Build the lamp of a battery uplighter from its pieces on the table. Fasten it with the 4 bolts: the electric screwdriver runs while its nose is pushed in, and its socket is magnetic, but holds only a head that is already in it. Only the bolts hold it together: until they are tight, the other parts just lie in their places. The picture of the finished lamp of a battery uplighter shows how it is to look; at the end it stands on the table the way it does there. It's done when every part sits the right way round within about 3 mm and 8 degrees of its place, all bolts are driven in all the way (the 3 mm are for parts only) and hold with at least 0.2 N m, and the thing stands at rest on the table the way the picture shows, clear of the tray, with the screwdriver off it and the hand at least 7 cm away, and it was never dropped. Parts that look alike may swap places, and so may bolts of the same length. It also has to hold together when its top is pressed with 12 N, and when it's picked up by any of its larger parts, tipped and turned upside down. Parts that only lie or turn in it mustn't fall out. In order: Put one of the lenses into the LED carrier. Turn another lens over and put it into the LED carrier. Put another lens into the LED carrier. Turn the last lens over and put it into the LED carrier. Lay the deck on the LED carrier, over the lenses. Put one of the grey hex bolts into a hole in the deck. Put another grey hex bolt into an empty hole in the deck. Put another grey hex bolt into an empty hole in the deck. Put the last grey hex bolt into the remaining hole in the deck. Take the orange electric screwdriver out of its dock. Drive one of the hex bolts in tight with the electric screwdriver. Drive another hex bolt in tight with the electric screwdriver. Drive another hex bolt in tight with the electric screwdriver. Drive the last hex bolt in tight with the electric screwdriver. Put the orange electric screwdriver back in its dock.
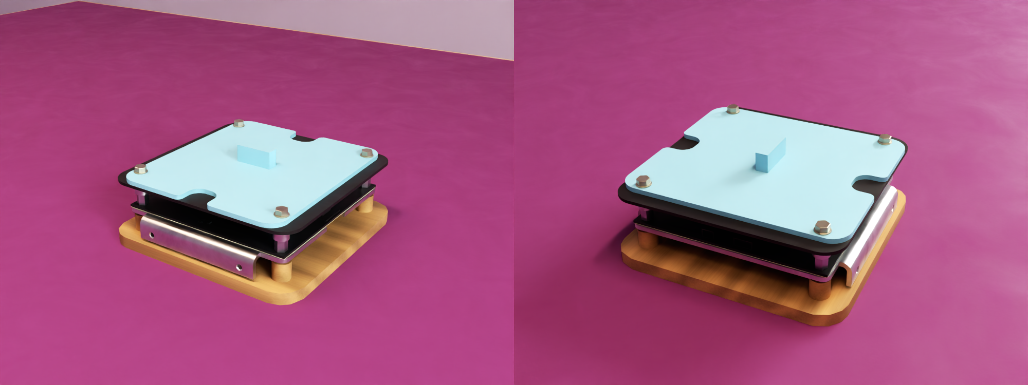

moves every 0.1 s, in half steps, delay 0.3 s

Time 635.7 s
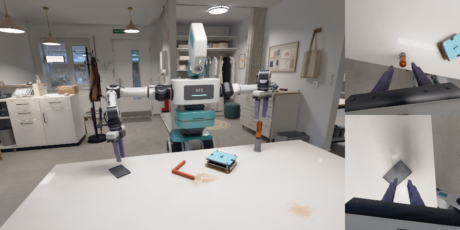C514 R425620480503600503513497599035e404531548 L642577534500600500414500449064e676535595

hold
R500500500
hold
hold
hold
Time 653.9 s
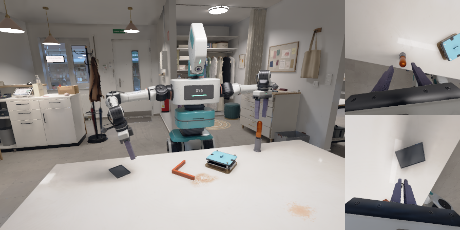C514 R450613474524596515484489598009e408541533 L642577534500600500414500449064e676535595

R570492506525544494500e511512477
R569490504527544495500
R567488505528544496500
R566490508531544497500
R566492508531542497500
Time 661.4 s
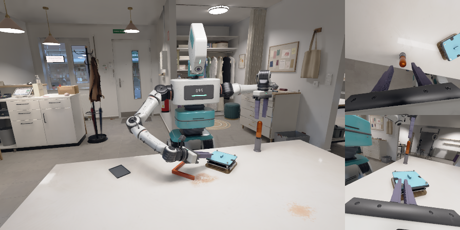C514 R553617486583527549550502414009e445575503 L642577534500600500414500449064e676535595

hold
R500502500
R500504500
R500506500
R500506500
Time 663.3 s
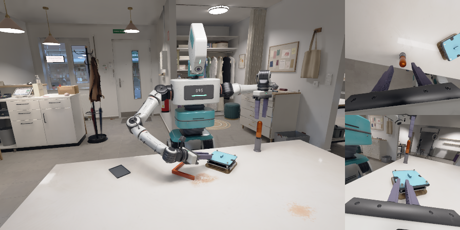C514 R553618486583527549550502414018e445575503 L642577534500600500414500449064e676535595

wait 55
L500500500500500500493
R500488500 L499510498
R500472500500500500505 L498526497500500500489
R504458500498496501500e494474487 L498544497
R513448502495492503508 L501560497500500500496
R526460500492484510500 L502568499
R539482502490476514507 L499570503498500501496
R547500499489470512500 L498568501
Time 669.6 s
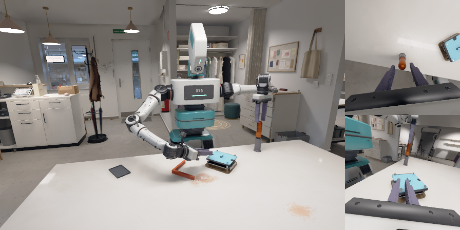C514 R554610486581529551553501415025e444571501 L642586533500600501414500449049e676537597

R549510500490470511504 L500564500
R546520502492470510500 L502550499
R542526502494472509500 L502536499
R530530503497482507500 L500526500
R513532502 L498520501500500500460
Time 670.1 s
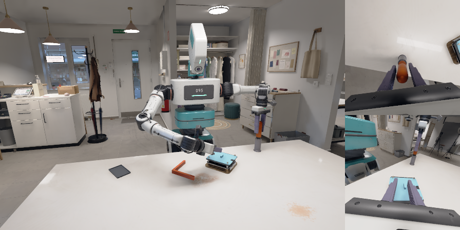C514 R566610487562542567573500432036e467566490 L642603533500600500414500449045e675539600

R503532501498500501500 L498512501499500498460
R500528500 L497506499500500500460
R500520500
R501512497 L499500498500500500490
R501510497 L499500498500500500490
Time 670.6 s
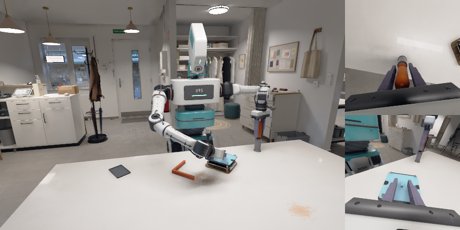C514 R569618487555545571579502438036e479568489 L642608533500600500414500449031e675538600

R499516498 L499500498500500500490
R497518499
hold
hold
hold
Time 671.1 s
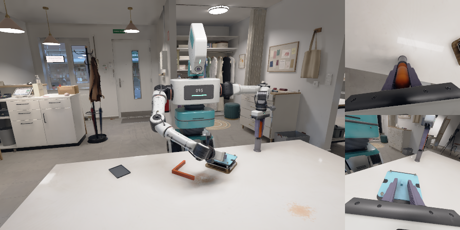C514 R570619487555543571579501438036e481569490 L642608533500600500414501449031e675538600

hold
hold
hold
hold
hold
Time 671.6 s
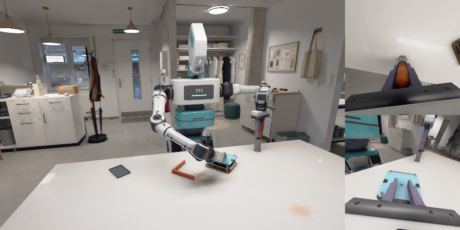C514 R570619487555543571579501438036e481569490 L642608533501600501414501449031e675538600

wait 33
L499498498
L499484498
L499466498
L502442496
L503426493
L502418496500502500500
L499414498
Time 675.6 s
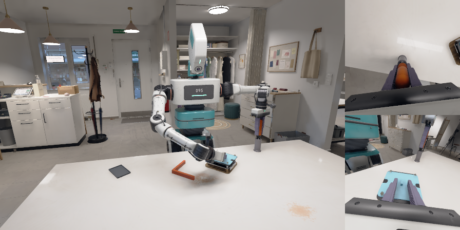C514 R570619487555543571579501438036e481569490 L642601533500600500414500449031e675538600

L489416497500504500500
L476424491502506499500
L451450478502510499500
L429476462501514502500e503452421
L413494455501516502500
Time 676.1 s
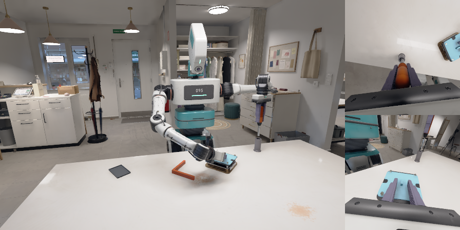C514 R570619487555543571579501438036e481569490 L640579532500600500412500452031e676534593

L408496454500516500500
L406498455498516501500e477446399
L408498454499516503500
L410500454499516503500
L412500453499516503500e451462410
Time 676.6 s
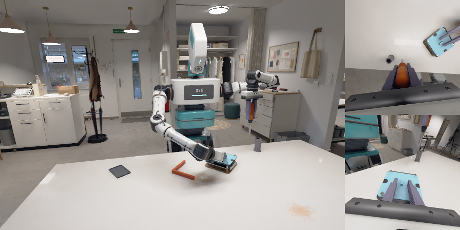C514 R570619487555543571579501438036e481569490 L617575521501600500406501465031e674520567

L412498453499516503500
L411496452498516501500
L409500453498516501500
L409506453499516503500e429482424
L413506455499516503500
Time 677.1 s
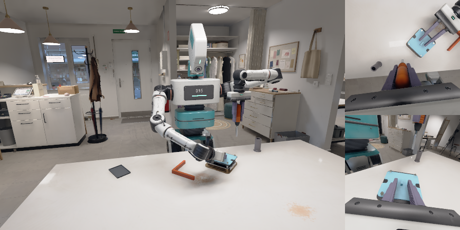C514 R570619487555543571579501438036e481569490 L593575509501600501402501480031e659509541

L413504455498516501500
L413504458498516501500
L411502459498516501500e419496454
L413502458498516501500
L415506454498516501500
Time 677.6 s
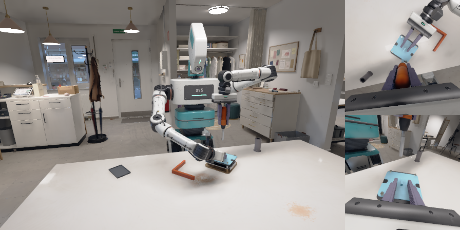C514 R570619487555543571579501438036e481569490 L569576497501600501400501495031e638507521

L427520451499516503500
L443536453499514503500
L471552461498510501500
L498560471497506502500e493526488
L510552478498504501500
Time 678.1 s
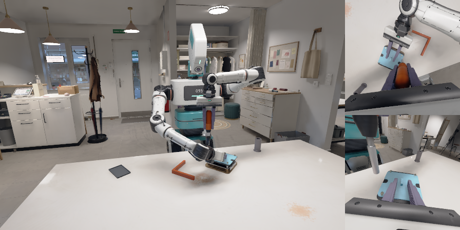C514 R570619487555543571579501438036e481569490 L548581486501600501400501509031e617510511

L510538486
L503522493500502500500
L502506496
hold
hold
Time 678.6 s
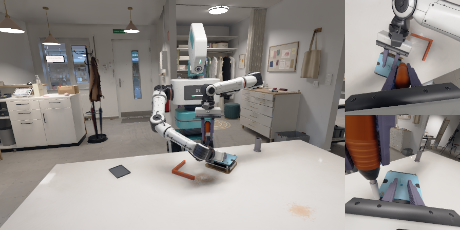C514 R570619487555543571579501438036e481569490 L548593481500600500401500513031e616516509

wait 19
L503500505
L509502515
L515502521
L518502522
L512504516
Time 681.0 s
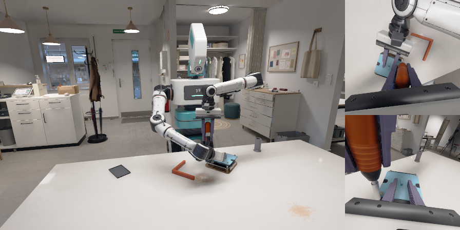C514 R570619487556543571579501438036e481569490 L549593482500600500401500513031e617516509

L506504506
L502504499
hold
L501502497
L499504498
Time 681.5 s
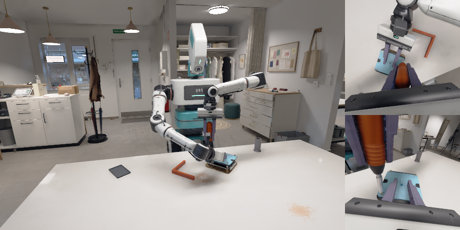C514 R570619487556543571579501438036e481569490 L551594486500600500401500513031e621516510

L499504498
L501502497
L502504499
L502506499
L500506500
